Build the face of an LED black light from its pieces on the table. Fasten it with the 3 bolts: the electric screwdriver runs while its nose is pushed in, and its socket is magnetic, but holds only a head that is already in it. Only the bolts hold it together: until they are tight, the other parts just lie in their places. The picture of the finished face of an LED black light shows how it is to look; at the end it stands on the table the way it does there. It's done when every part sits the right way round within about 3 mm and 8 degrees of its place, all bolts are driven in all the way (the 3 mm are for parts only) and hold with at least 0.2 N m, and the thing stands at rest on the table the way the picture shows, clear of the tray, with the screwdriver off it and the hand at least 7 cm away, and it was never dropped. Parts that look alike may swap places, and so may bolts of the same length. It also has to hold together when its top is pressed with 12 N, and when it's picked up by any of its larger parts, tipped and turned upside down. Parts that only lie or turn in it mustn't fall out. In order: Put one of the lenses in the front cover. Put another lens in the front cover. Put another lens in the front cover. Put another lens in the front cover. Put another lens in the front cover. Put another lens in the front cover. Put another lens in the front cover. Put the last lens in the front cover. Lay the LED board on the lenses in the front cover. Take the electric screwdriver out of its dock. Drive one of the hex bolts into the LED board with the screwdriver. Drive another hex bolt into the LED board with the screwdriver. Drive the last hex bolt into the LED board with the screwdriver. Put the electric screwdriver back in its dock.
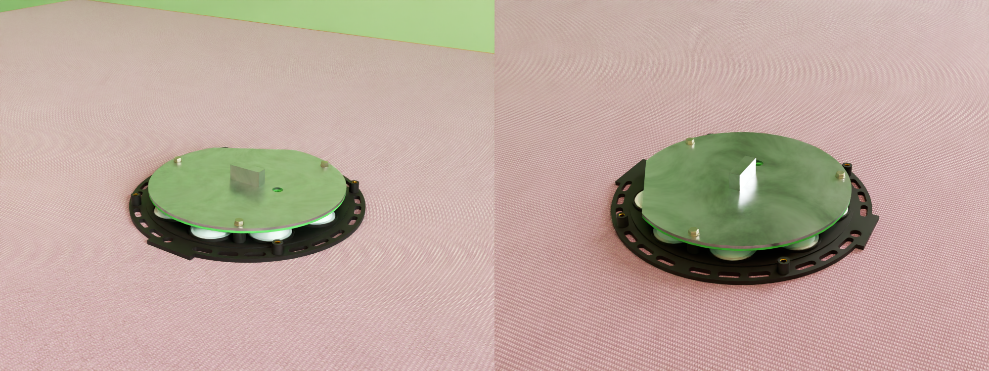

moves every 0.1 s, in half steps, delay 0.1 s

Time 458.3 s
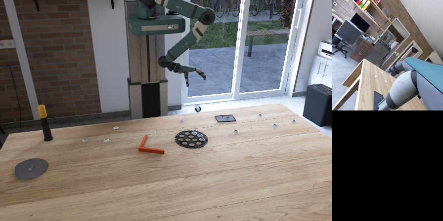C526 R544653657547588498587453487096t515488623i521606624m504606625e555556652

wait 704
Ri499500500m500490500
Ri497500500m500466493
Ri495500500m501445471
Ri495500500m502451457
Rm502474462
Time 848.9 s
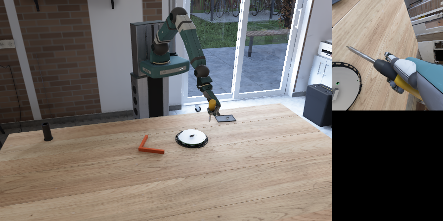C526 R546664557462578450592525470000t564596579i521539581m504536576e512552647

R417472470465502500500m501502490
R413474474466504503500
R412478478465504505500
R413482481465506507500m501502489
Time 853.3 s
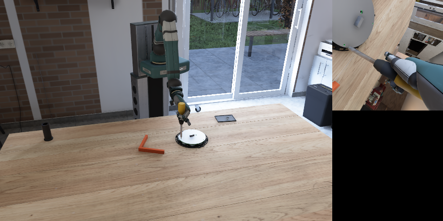C526 R511664546455542421589512455000t564596579i521539581m505535575e501556639

hold
hold
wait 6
R501500503
R500502504
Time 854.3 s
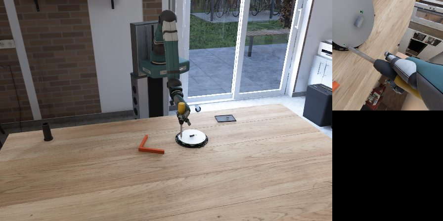C526 R511664546455542421589512455000t564596579i521539581m505535575e501556639

R500504504
R501504503
hold
R502500501
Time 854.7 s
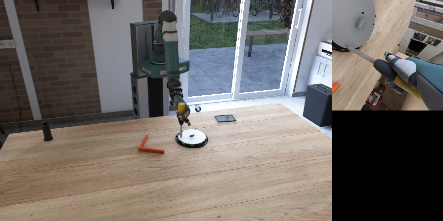C526 R511664547455542421589512455000t564596579i521539581m505535575e501557639

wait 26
R499500502
R499502502
R499504502
R502504501
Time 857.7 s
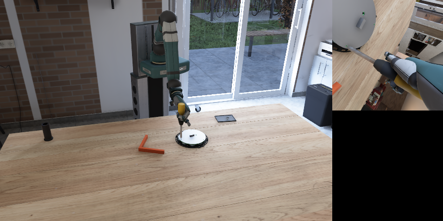C526 R510665547455542421589512455000t564596579i521539581m505535575e501557638

R502504501
hold
R500504500i501500491
hold
hold
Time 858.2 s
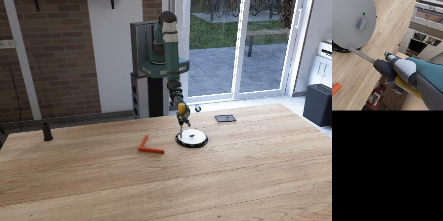C526 R511665547455542421589512455000t564596579i521538580m505535575e501557638

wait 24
R499502502
R500498500
R500496500
hold
R502498501
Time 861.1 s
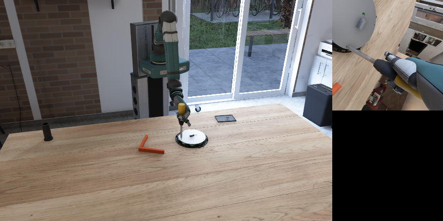C526 R511665547455542421589512455000t564596579i522538580m505535575e501557639

R502500501
R502502501
R500504500
hold
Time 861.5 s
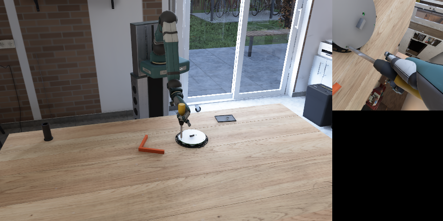C526 R511665547455542421589512455000t564596579i522538580m505535575e501557638

hold
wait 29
R500500500
R498498499
R498496499
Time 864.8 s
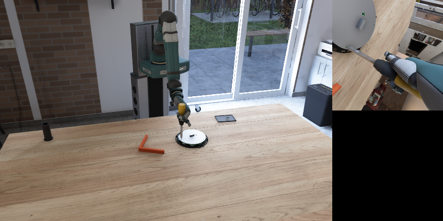C526 R511665547455542422589512455000t564596579i522538580m505535575e501557638

hold
hold
R500502500
R500504500
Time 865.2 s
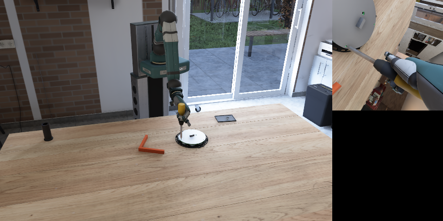C526 R511665547455542421589512455000t564596579i522538580m505535575e501557638

R500504500
hold
hold
hold
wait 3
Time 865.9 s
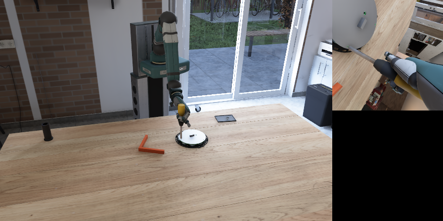C526 R510666547455542421589512455000t564596579i522538580m505535575e501558638

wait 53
R500500500
R499500497
hold
R498498499
hold
hold
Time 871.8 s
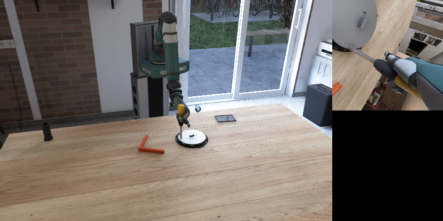C526 R510666546454542422588512455000t564596579i522538580m505535575e501558638

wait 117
R501502503
R501504503
R500506500
R498506499
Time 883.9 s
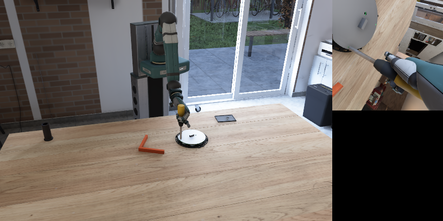C526 R510667546454542422589512455000t564596579i522538580m505535575e501559637

R496508498
R495510496500500500500
R495512496i500500491
R494510498499500502500
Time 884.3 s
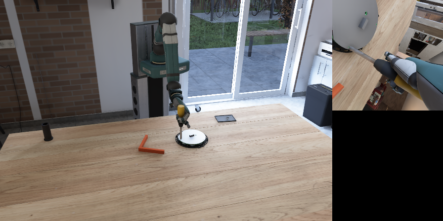C526 R510668546454543422588511455000t564596579i522538580m505535575e501559637

hold
R494508500
hold
R494510500
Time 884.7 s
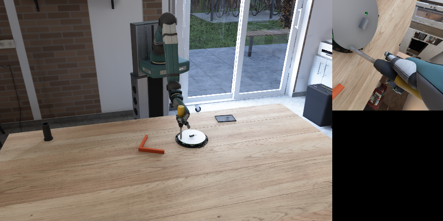C526 R510668546454543422588512455000t564596579i521538580m505535575e501559637

hold
hold
R494510500
hold
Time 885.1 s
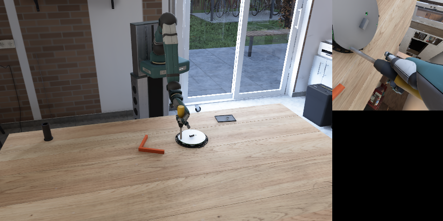C526 R510668546454543422588512454000t564596579i521538580m505535575e501560637

R494510498
hold
hold
R493510497
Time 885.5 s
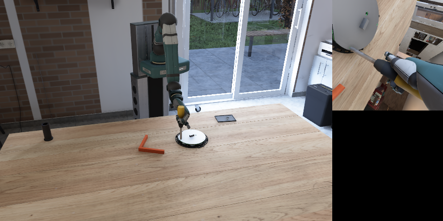C526 R510668546454543422588512455000t564596579i521538580m505535575e501560636

hold
R494510500
hold
hold
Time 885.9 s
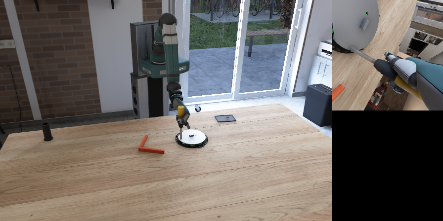C526 R510669546454544422588512455000t564596579i521538580m505535575e501560636

Ri501500491
hold
R493510497
R493512497
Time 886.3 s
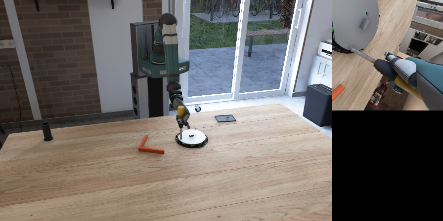C526 R510669546454543422588512455000t564596579i521538580m505535575e501560636

hold
hold
R493512497
R492512499
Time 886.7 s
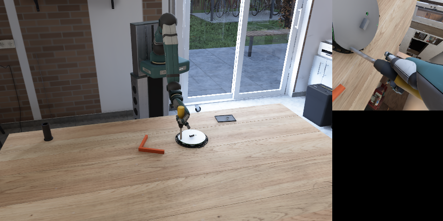C526 R510669546454544423588512455000t564596579i522538580m505535575e501560636

hold
R492512499
R492514499
hold
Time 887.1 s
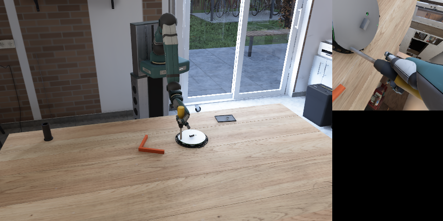C526 R510669546454544423588512454000t564596579i522538580m505535575e501560636

hold
R493514497
hold
hold
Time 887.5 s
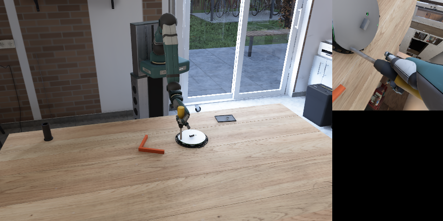C526 R510669546454544423588512454000t564596579i521538580m505535575e501560636

hold
R492514499
hold
R492516499
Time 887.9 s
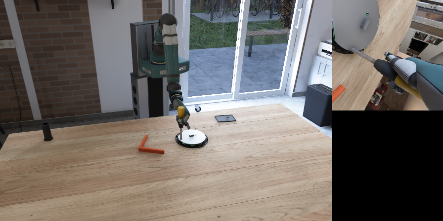C526 R510669546454544423588512455000t564596579i521538580m505535575e501560636

hold
Ri500500491
hold
hold
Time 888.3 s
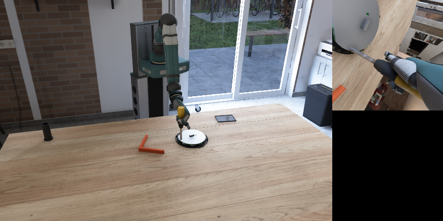C526 R510669546454544423588512455000t564596579i521538580m505535575e501561636

hold
hold
hold
hold
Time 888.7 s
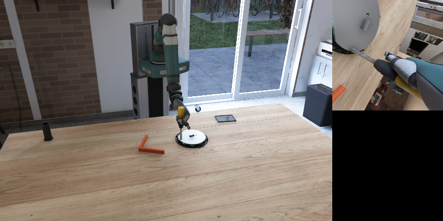C526 R510669546454544422588512455000t565596579i521538580m505535575e501561636

hold
hold
Ri501500490m501503489
hold
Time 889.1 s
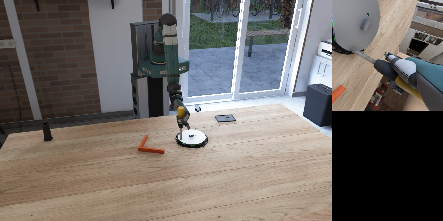C526 R510669546454544423588512455000t564596579i521538580m505535575e501561636

hold
hold
hold
hold
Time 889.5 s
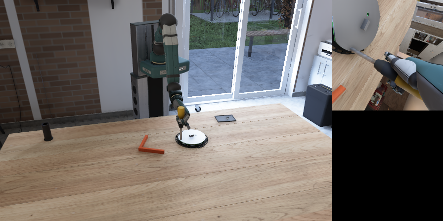C526 R510669546454544423588512455000t564596579i521537579m505534575e501561636

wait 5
R492512499
R494508500
R496504500
R497500501
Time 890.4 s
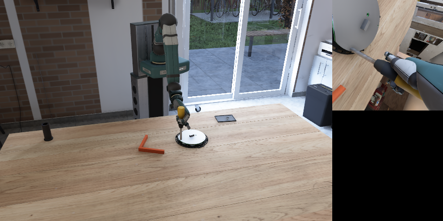C526 R510669546454544422588512455000t564596579i521537579m505534575e501560636

R499500502497500501500
R501500503
R504500502499498502500
R506500500500496504500
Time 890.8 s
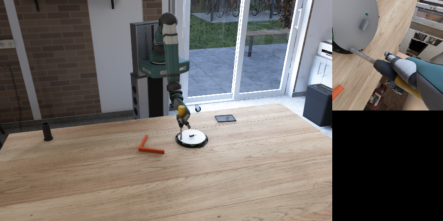C526 R511668546455543422589513456000t564596579i521537580m505534575e501560637

R512500498503494508500
R519500495505490513500
R527502492507486520500
R535504489511482524500
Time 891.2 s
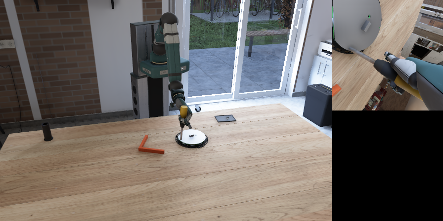C526 R515668545456540420590524463000t564596579i521537579m505534575e503559637

R540508488513480525500
R540510488513480525500
R537510490514480523500
R532512492513482521500
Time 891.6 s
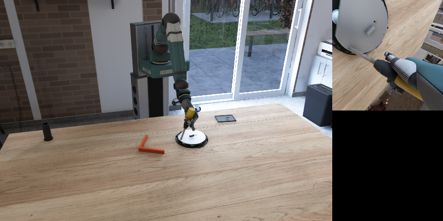C526 R523670542460540418587544480000t564596579i521537579m505534575e506560638

R524508495509486515500
R518504499505492509500
R513498499503494503500
R511490500
